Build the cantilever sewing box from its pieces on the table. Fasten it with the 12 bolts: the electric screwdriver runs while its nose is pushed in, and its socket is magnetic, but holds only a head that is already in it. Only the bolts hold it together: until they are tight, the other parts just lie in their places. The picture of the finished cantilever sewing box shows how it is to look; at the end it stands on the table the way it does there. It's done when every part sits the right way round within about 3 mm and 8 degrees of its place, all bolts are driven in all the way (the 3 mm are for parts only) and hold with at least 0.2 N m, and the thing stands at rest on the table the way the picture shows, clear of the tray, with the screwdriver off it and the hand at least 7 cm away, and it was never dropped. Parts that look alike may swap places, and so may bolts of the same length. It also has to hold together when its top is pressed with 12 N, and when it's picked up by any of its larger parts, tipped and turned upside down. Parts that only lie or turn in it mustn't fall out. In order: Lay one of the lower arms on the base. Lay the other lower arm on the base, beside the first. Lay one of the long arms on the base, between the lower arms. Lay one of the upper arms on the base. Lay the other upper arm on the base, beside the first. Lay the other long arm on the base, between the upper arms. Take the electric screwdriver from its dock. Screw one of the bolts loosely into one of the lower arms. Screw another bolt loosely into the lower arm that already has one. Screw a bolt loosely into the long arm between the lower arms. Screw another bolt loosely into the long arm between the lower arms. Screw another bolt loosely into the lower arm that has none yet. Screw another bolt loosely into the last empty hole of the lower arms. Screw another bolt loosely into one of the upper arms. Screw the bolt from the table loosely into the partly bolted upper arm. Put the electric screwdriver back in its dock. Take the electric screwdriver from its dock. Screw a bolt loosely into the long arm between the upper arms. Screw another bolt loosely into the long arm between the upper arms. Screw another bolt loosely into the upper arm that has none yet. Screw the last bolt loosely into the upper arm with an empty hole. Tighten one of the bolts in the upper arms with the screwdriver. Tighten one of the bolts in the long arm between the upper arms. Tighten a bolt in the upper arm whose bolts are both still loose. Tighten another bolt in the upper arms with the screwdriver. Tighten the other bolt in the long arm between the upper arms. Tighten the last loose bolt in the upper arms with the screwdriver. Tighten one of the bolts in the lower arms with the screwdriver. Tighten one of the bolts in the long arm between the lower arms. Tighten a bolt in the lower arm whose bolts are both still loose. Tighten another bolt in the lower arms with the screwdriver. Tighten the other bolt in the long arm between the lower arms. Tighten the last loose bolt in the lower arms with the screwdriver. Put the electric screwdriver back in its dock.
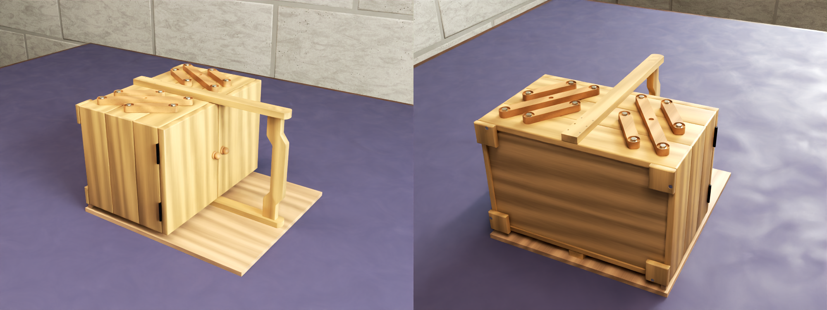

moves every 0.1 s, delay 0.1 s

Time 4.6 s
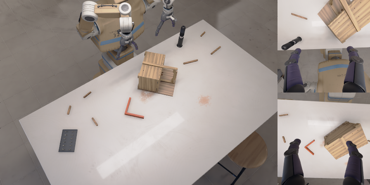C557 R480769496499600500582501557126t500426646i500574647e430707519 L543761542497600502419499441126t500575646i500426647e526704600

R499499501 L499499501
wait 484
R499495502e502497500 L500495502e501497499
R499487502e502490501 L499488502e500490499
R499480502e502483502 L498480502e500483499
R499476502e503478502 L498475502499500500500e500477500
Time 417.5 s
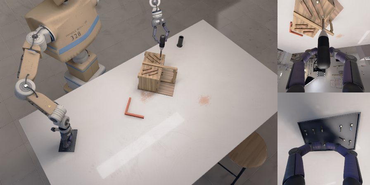C557 R393839375497599486521514597007t500488630i500512631e355739407 L538759513525578442592500540028t500522645i500477646e498702604

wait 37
R500500501500499500500
R500502501500498500500
R500502502
R500502502
R500503501
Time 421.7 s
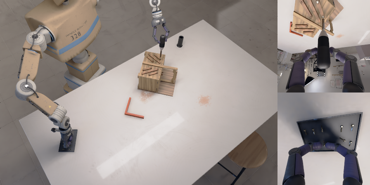C557 R393841375498599487520514597007t500488630i500512631e356740407 L538759513525578442592500540028t500522645i500477646e498702604

R500502501
R499501501
R499501502
R499502502
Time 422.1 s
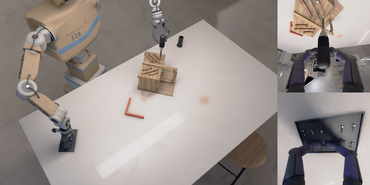C557 R393842375498599487520514597007t500488630i500512630e357740407 L538759513525578442592500540028t500522645i500477646e498702604

R499498501
hold
hold
hold
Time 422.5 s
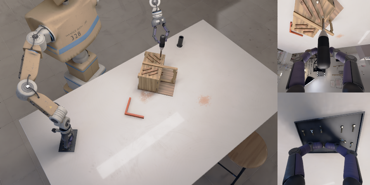C557 R393842375498599487520514597007t500488630i500511630e357740407 L538759513525578442592500540028t500522645i500477646e498702604

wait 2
Ri500501501
hold
R499500501
R499501501t500506500i500496501
Rt500505500i500496501
Rt500505500i500496501
Rt500504500i500496501
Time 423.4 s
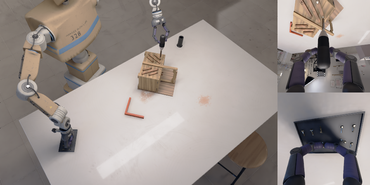C557 R393842375498599487520514597000t500492630i500508630e357741407 L538758513525578442592500540028t500522645i500477646e498702604

R499500501t500501499i500498500
Rt500502498i500496498
R499499501t500502497
R499496501t500503498i500495498
